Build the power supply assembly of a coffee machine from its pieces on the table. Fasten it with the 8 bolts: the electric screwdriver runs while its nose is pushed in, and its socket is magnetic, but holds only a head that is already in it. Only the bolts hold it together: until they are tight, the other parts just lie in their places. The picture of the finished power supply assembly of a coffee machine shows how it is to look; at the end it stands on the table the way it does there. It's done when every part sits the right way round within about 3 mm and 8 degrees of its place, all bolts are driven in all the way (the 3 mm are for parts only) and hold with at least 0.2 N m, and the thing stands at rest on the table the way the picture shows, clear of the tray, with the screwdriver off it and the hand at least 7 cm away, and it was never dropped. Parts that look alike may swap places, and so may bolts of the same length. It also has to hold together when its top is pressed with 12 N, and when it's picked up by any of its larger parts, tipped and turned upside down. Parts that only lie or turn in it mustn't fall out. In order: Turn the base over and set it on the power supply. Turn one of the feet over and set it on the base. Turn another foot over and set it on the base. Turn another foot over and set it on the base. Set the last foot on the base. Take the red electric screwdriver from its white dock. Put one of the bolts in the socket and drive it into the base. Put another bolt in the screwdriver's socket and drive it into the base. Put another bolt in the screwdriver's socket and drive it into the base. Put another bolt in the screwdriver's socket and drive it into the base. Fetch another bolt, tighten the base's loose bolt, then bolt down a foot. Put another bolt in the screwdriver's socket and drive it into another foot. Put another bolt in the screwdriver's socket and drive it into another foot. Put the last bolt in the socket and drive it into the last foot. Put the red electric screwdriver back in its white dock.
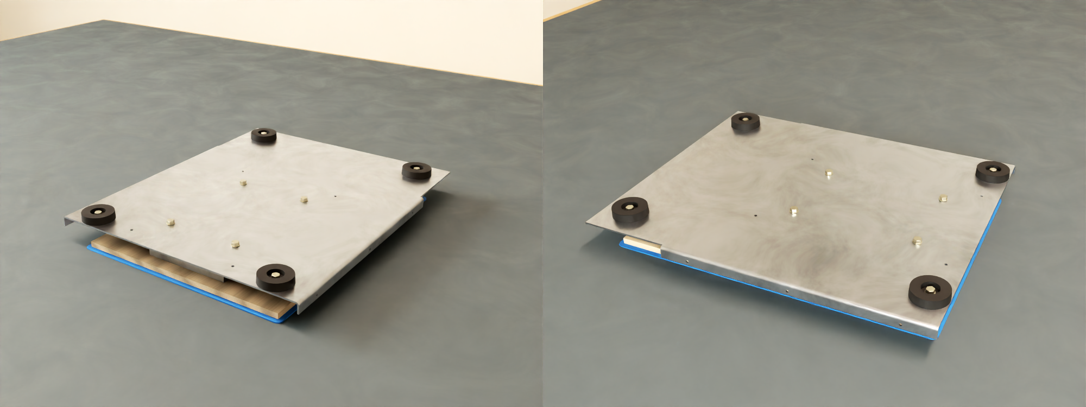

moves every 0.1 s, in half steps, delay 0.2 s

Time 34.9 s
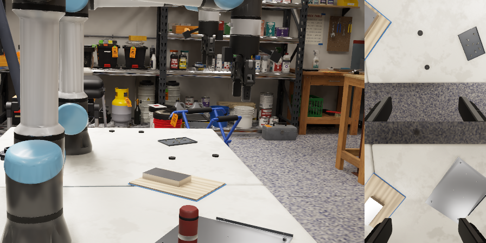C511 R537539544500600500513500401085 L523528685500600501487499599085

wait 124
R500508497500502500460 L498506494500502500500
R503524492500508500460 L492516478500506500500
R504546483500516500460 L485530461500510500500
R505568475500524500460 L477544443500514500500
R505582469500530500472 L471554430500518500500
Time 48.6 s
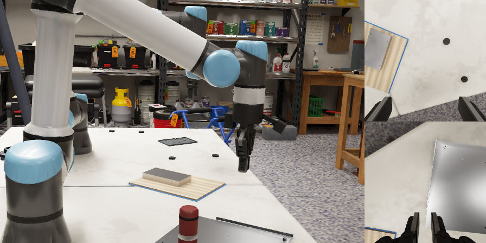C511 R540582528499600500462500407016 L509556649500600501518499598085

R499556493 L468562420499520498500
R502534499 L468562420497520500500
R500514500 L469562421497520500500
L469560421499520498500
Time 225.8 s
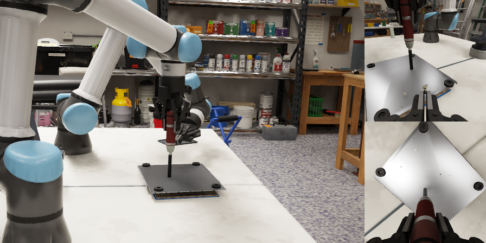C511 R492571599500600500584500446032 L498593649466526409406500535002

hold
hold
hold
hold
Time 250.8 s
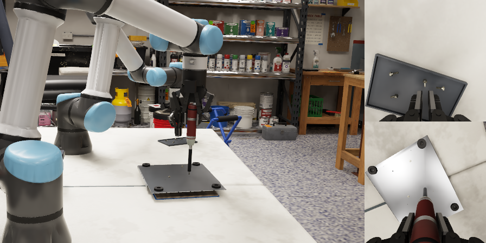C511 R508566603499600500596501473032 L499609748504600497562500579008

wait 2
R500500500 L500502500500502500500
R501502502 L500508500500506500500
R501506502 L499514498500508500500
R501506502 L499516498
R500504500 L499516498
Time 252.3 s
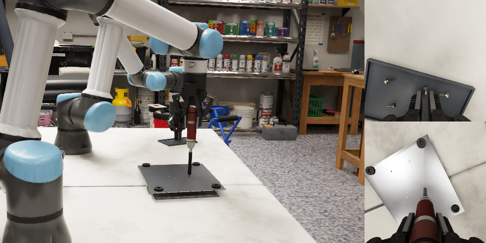C511 R508569603499600500596500473032 L498613748504600496565500576008

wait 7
L500502500
hold
hold
hold
hold
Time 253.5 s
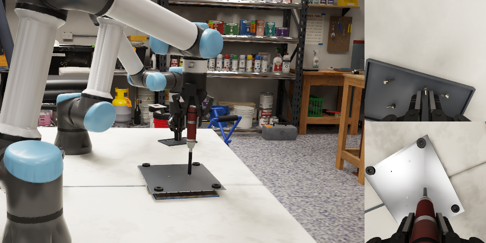C511 R508569603499600500596500473032 L498614748504600496565500576008

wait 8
L500502500500500500495
hold
hold
hold
hold
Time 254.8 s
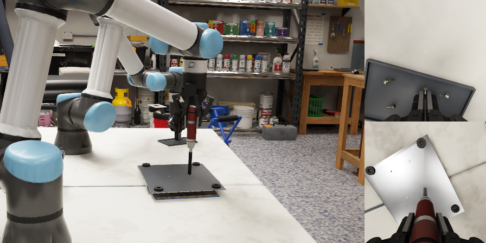C511 R508569603499600500596500473032 L498614748504600497565500576002

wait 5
L502498499
R500500500 L500488500
L500474500
R500502500 L500454497
R500504500 L501442486500494506500
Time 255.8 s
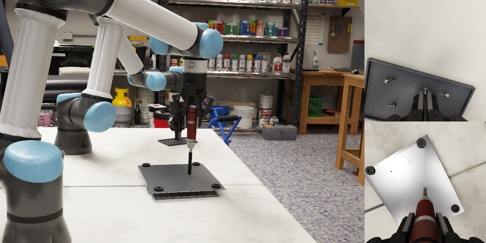C511 R508569603499600500596500473032 L498613747504600496565500576002

R500506500 L500454457496480520500
R500506500 L500472429492468533500
R500510500 L496486416487462540500
R500510500 L495492412487460540500
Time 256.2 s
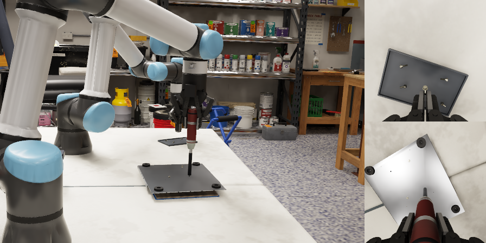C511 R509569603499600499596501473032 L499603743499600496559504580002

R500510500 L497494413487460540500
L498494412488458542500
R499508498 L498494412488458542500
L498494409487458540500
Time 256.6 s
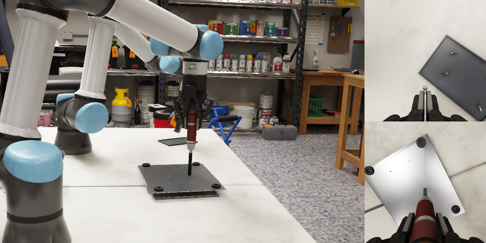C511 R509570603499600499596501473032 L498600725474595485530523593002

L498494409486458541500
L498494412486458541500
R500510500 L498494412487458540500
L501494412487458540500
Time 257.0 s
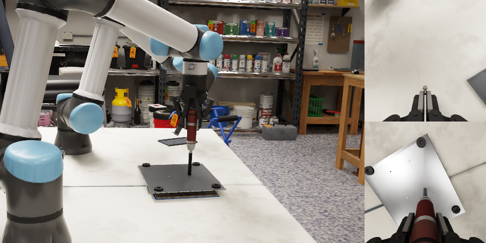C511 R509570603499600499596501473032 L497598706455583467492533594002

L501492412487458540500
L502492411487458540500
L502490411487458540500
L501490412487456540500
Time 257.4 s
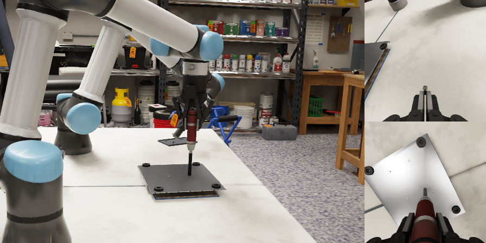C511 R509570603499600499596501473032 L497597687446565446455532583002

L501492412487456537500
L501494412489458539500
L505494420489460536500
L505494429491464532500
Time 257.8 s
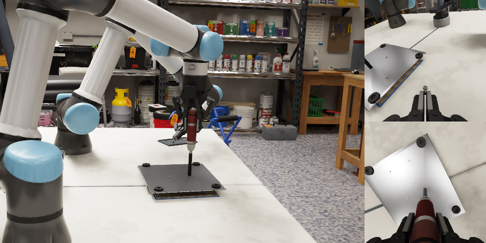C511 R509570603499600499596501473032 L497595667451544425424520562002

L503494445491470526500
L501496462494478518500
R500508500 L501500480497488508500
hold
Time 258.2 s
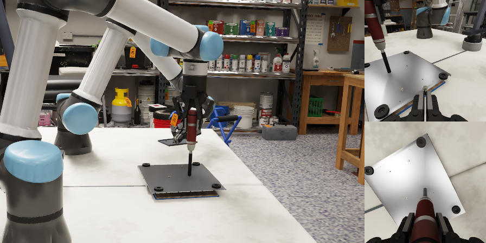C511 R509570603499600499596501473032 L497593652462529412408503540002

L500500500
R499508498
hold
hold
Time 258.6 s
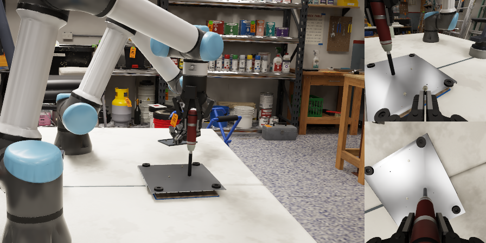C511 R509571603499600499596501473032 L498593649466526410406500535002

R500508500
hold
hold
R500508500
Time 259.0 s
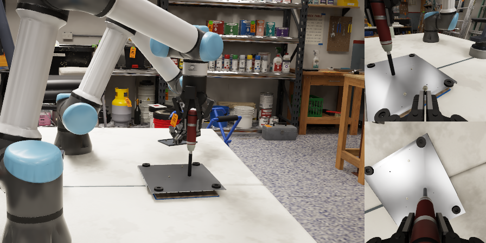C511 R509571603499600499596501473032 L498593649466526410406500535002

hold
hold
hold
R500508500
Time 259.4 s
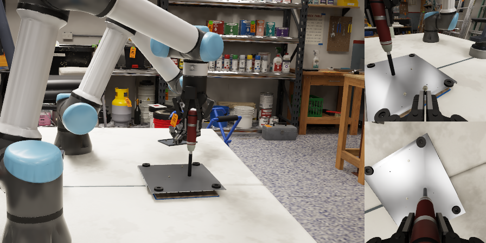C511 R509571603499600499596501473032 L498593649466526410406500535002

hold
hold
R500508500
hold
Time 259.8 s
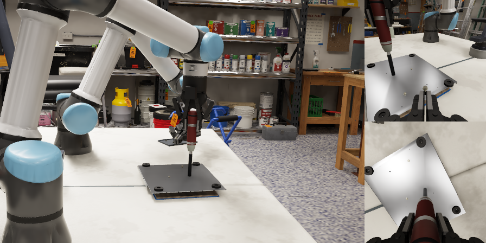C511 R509571603499600499596501473032 L498593649466526410406500535002

R499508498
hold
R500510500
hold
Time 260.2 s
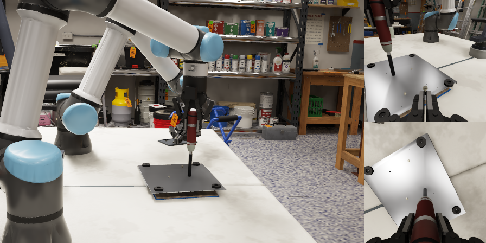C511 R509571603499600499597501474032 L498593649466526410406500535002

hold
hold
hold
hold
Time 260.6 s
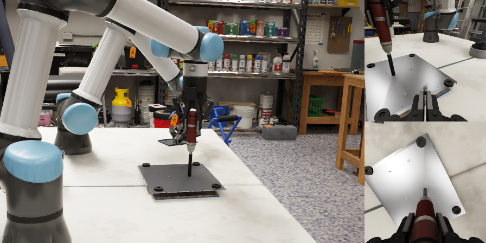C511 R509571603499600499596501474032 L498593649466526410406500535002

hold
hold
hold
hold
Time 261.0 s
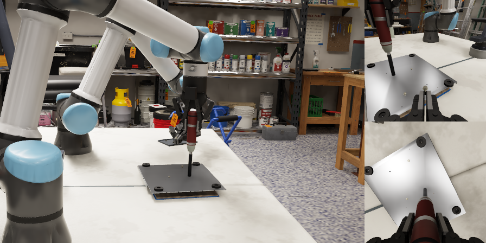C511 R509571603499600499596501473032 L498593649466526410406500535002

hold
hold
hold
hold
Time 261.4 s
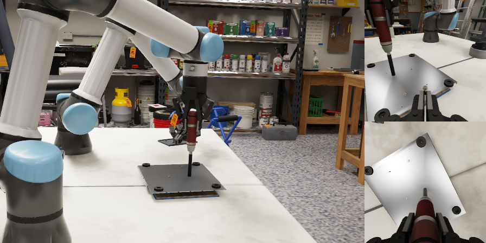C511 R509571603499600499596501473032 L498593649466526410406500535002

hold
hold
hold
hold
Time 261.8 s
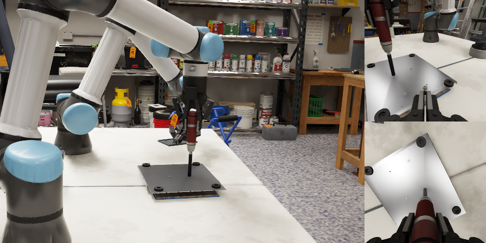C511 R509571603499600499596501473032 L498593649466526410406500535002

hold
hold
hold
hold
